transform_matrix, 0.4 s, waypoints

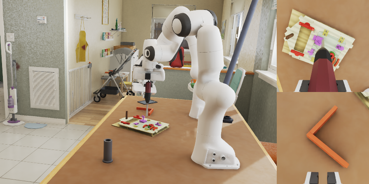R 474 -448 94, -25 59 -77, 83 54 15, 12. L 408 -55 265, 0 -2 -100, -100 0 0, 34. Camera 208 1623 590, 15 -96 -22, -99 -16 4
right matrix: -0.506 0.826 -0.250 0.474 0.594 0.544 0.593 -0.448 0.626 0.152 -0.765 0.094; gripper: 0.012
left matrix: 0.001 -1.000 0.001 0.408 -1.000 -0.001 -0.018 -0.055 0.018 -0.001 -1.000 0.265; gripper: 0.034

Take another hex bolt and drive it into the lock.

right matrix: -0.688 0.709 -0.157 0.445 0.670 0.703 0.237 -0.562 0.278 0.058 -0.959 0.082
left matrix: 0.000 -1.000 0.001 0.407 -1.000 0.000 -0.018 -0.054 0.018 -0.001 -1.000 0.259; gripper: 0.000
